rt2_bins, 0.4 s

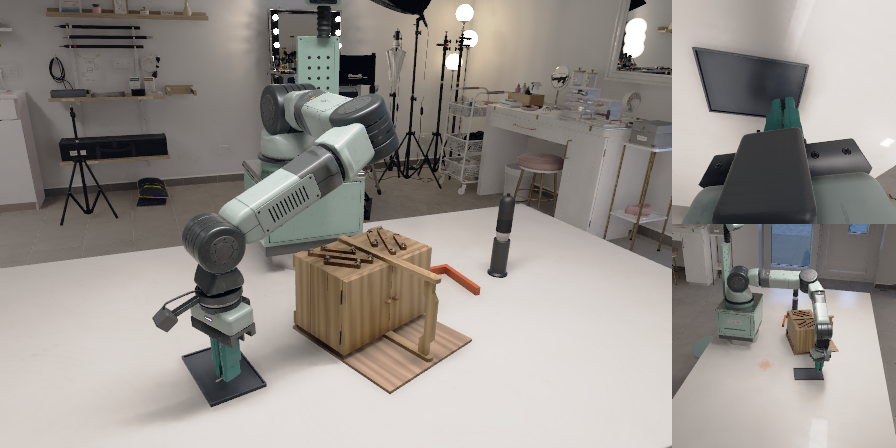R 468 -279 41, -2 4 -100, 86 51 0, 6. Camera 1160 -374 549, -87 35 -35, 37 93 2

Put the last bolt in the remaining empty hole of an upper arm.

0 124 176 187 141 135 201 255
